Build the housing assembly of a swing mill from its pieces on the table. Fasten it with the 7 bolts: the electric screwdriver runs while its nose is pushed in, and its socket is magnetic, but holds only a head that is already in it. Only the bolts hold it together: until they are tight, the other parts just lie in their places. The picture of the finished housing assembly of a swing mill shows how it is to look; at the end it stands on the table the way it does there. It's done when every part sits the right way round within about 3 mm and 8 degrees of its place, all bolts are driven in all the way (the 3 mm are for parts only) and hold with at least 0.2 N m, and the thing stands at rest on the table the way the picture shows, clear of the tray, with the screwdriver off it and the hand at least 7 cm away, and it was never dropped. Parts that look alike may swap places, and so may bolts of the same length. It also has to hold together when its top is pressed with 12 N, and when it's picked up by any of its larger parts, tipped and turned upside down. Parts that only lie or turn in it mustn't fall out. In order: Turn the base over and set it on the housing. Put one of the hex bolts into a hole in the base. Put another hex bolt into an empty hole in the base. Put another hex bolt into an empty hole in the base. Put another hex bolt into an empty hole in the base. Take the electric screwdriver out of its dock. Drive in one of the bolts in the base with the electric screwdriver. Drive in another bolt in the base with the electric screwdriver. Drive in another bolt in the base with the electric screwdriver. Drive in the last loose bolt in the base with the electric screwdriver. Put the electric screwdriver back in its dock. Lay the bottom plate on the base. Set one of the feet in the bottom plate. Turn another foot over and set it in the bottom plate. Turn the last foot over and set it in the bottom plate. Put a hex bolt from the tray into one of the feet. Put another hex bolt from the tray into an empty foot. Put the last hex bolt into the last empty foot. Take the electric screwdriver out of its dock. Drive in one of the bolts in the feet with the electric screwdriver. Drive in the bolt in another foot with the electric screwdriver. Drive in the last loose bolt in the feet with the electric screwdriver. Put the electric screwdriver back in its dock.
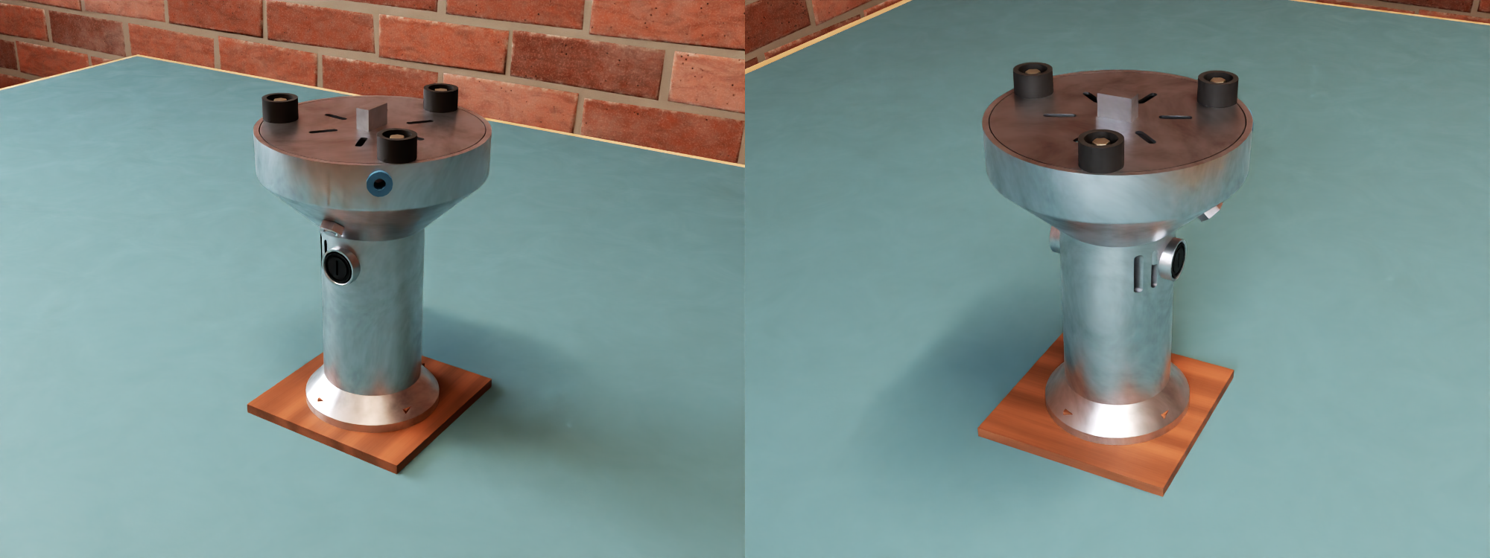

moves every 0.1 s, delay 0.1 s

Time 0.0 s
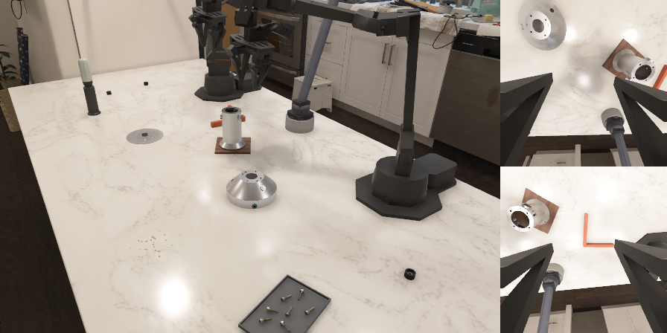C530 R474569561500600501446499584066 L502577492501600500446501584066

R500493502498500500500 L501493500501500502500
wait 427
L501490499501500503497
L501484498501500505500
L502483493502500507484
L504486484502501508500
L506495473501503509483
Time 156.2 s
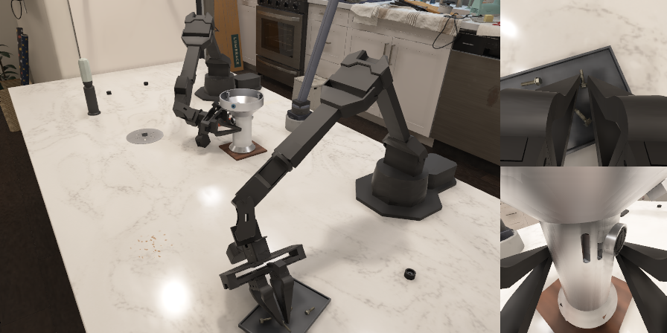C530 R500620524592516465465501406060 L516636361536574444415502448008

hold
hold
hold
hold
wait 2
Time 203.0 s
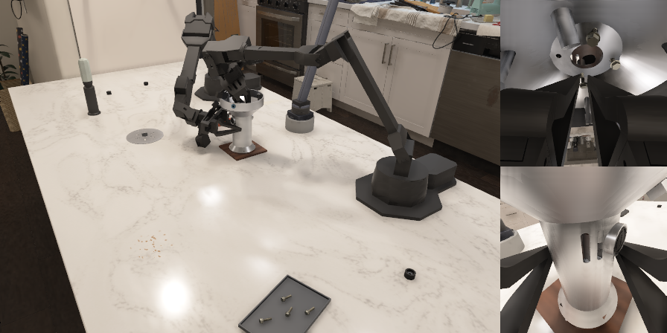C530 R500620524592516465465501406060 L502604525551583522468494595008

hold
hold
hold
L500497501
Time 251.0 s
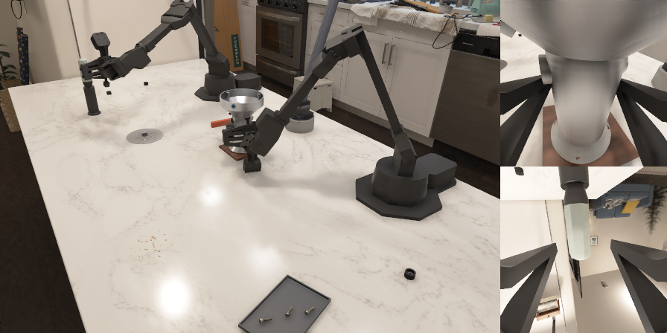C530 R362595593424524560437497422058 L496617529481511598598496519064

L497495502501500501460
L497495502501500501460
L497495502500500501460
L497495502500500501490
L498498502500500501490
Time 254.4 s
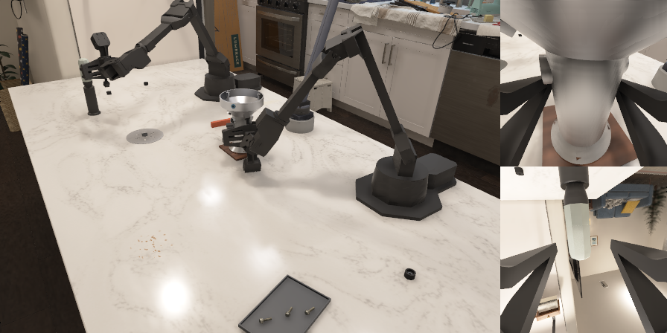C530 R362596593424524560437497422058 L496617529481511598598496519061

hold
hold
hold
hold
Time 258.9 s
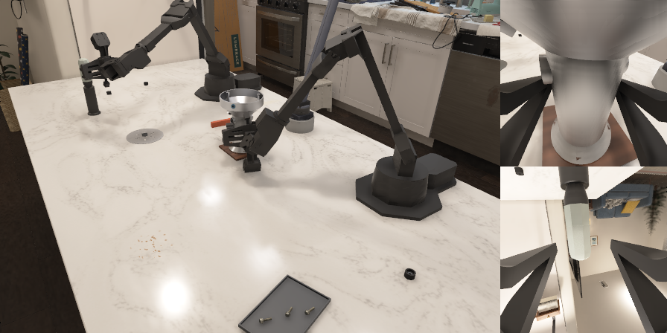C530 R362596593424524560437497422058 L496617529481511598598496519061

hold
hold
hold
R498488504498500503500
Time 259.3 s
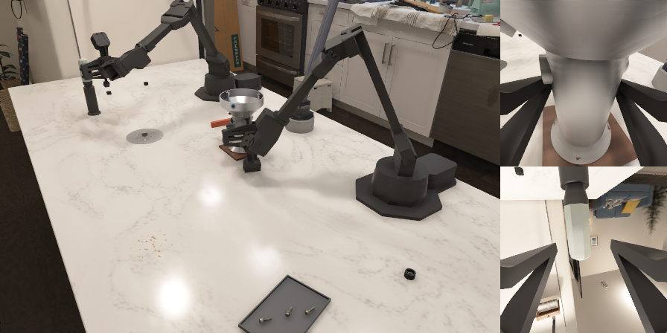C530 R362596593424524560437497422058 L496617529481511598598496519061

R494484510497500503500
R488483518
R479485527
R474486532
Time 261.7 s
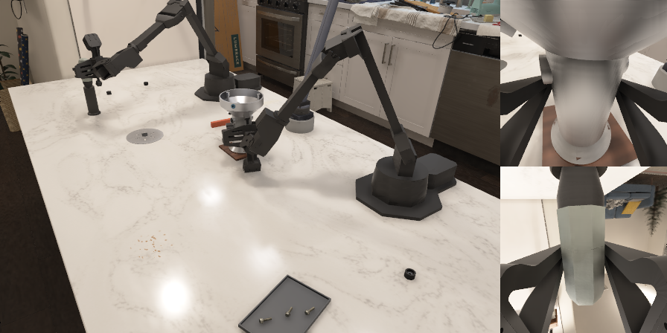C530 R350599606424524560438498422034 L496617529481511598598496519061

hold
hold
hold
R499467502
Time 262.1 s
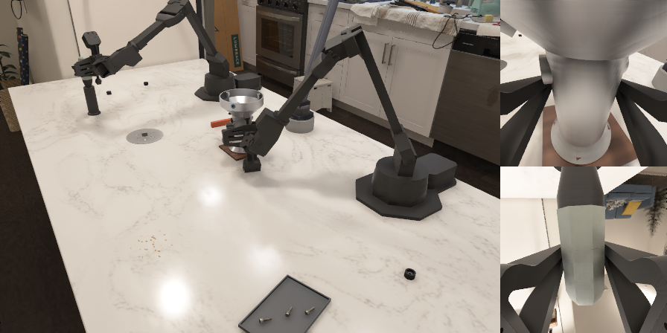C530 R350597606424524560438498422034 L496617529481511598598496519061

hold
hold
hold
R499468502496500506500
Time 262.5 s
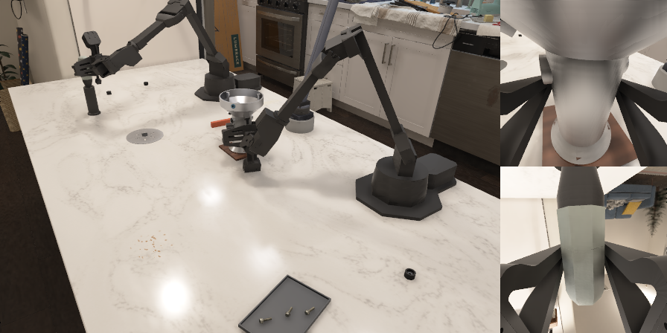C530 R350597606424524560437498422034 L496617529481511598598496519061

hold
hold
hold
hold
hold
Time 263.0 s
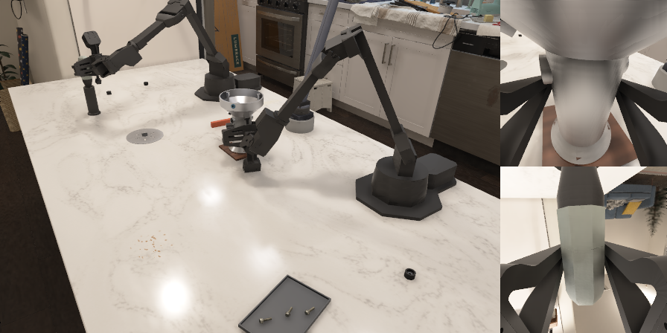C530 R350597606424524560437498422034 L496617529481511598598496519061

hold
hold
hold
hold
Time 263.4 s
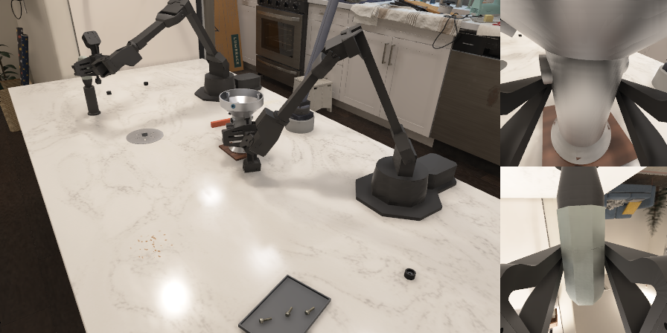C530 R350597606424524560437498422034 L496617529481511598598496519061

hold
hold
R499466502
R500462501
R500449502
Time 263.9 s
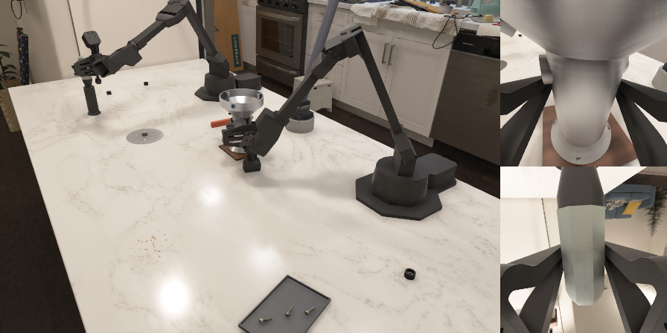C530 R350597606424524560438498422034 L496617529481511598598496519061

R500429503
R501411504495500507500
R502399505495500508500
R504397506495500509500
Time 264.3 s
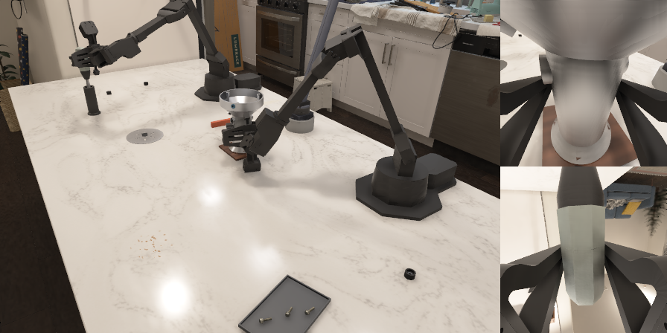C530 R350586606424524560438499421034 L496617529481511598598496519061

R508401505495499509500
R516413501494496508500
R527428493495492507500
R541441483495486506500
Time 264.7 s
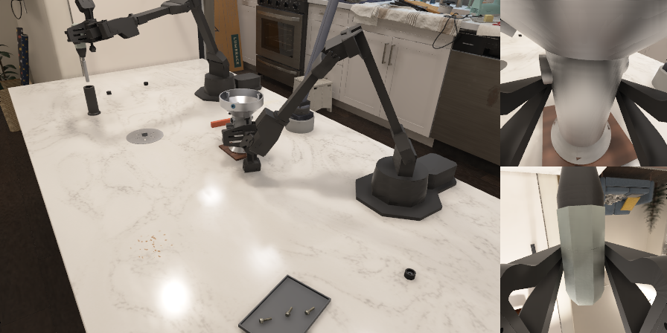C530 R351566605422523558440498420034 L496617529481511598598496519061

R553449475496480506500
R562457469497476505500
R567461466498473505500
R568464465497472505500
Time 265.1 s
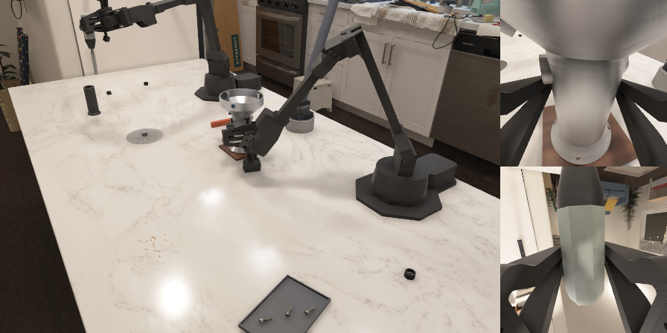C530 R365558596412523542456496410034 L496617529481511598598496519061

R567466465496471505500
R566467466495471505500
R566468465495471505500
R567470466494471505500
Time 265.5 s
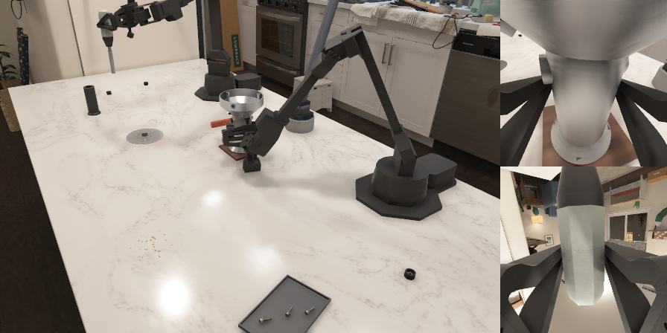C530 R387554581403522510488496401034 L496617529481511598598496519061

R567471467494471505500
R567471468494471504500
R568471467493471504500
R568472467493471504500
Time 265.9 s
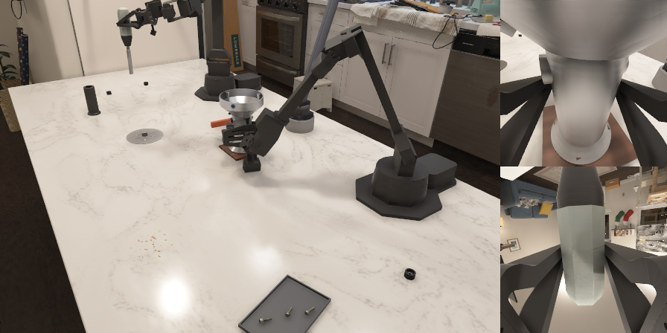C530 R405551570403521484515494401034 L496617529481511598598496519061

R568473467494472504500
R568473468493473503500
R568470468493474503500
R568473467493475502500
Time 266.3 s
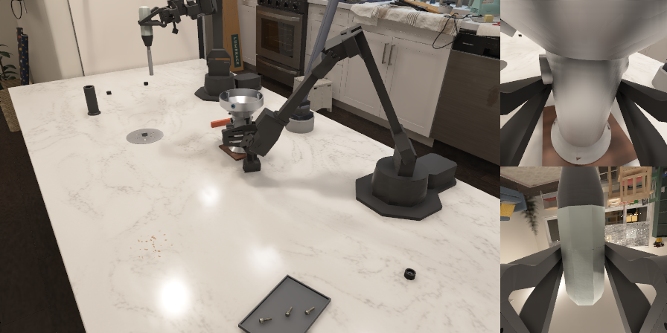C530 R426548557412519457542491410034 L496617529481511598598496519061

R569478464495475502500
R569482461495476502500
R569487460496477502500
R569491460497478502500
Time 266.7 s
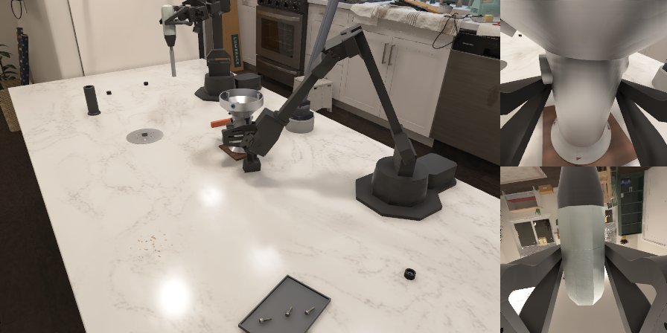C530 R446546546426517435564490424034 L496617529481511598598496519061

R570492462497479502500
R570492463496479502500
R569492464496480502500
R567494464497481502500
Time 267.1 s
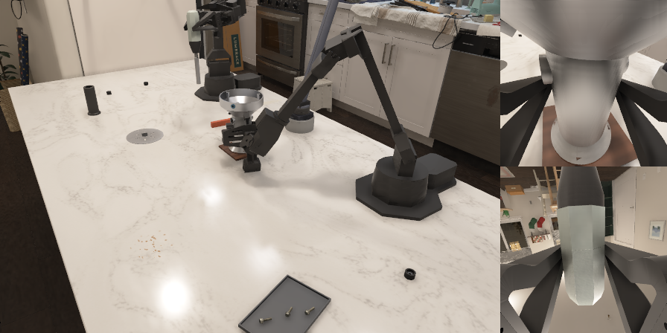C530 R467548533441517421579491439034 L496617529481511598598496519061

R564499465498483502500
R557507469500486502500
R547514475501490503500
R534514482501493503500
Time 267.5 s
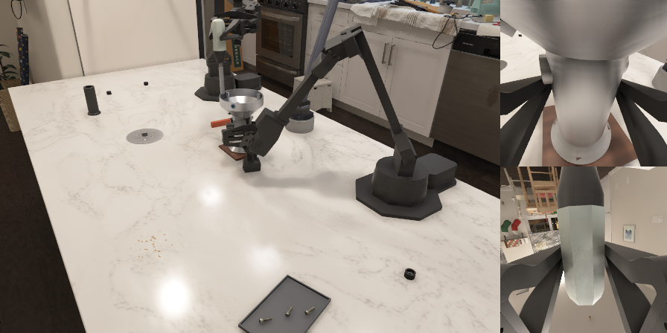C530 R486553523455518412588493453034 L496617529481511598598496519061

R521507490500496502500
R511498495
hold
R503486499497499500500
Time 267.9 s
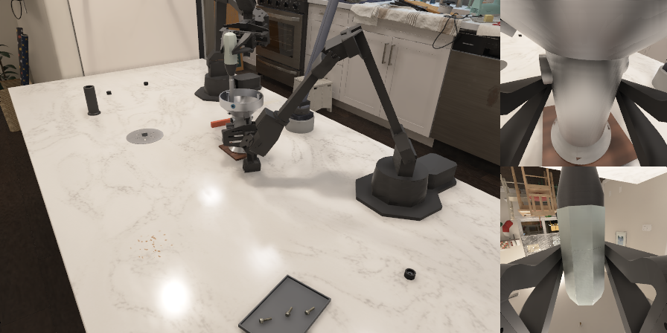C530 R492561519458521412590497457034 L496617529481511598598496519061

hold
R502484500
hold
hold
hold
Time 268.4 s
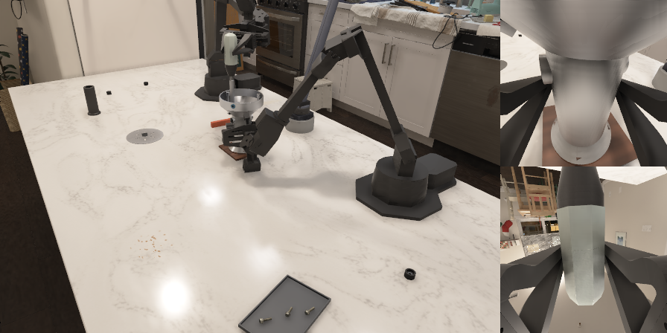C530 R492561519458521412590497457034 L496617529481511598598496519061

hold
hold
hold
hold
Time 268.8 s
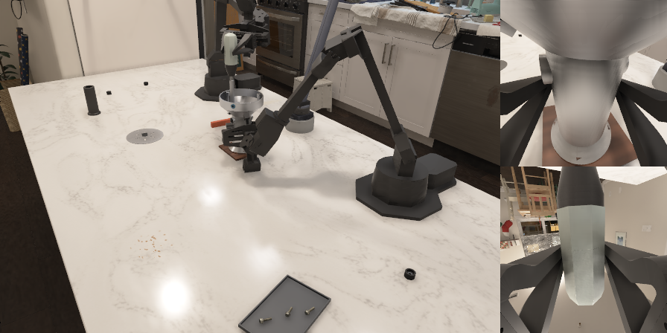C530 R492561519458521412590497457034 L496617529481511598598496519061

hold
hold
hold
hold
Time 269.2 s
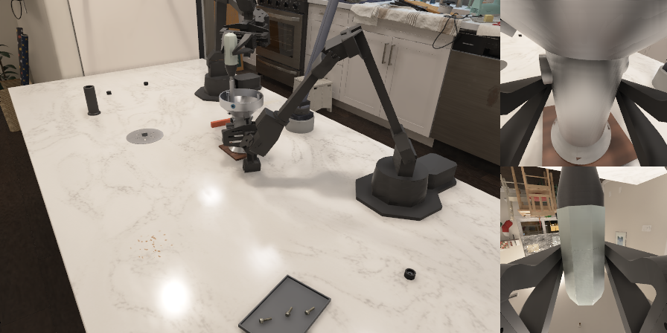C530 R492561519458521412590497457034 L496617529481511598598496519061

hold
hold
hold
hold
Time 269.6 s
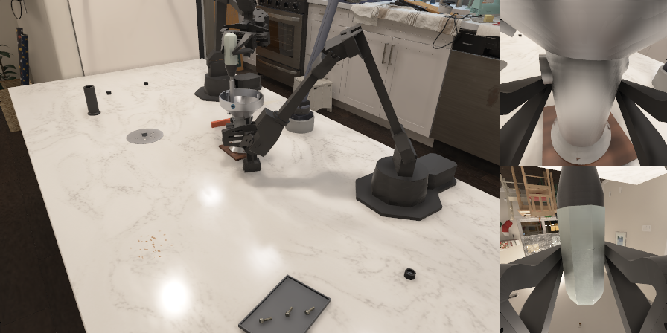C530 R492561519458521411590497457034 L496617529481511598598496519061

hold
hold
hold
hold
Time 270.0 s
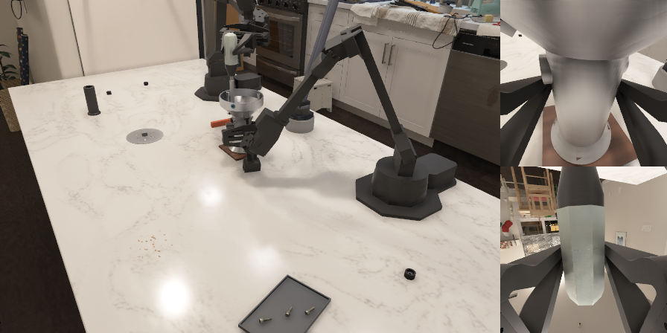C530 R492561519458521411590497457034 L496617529481511598598496519061

hold
hold
hold
hold
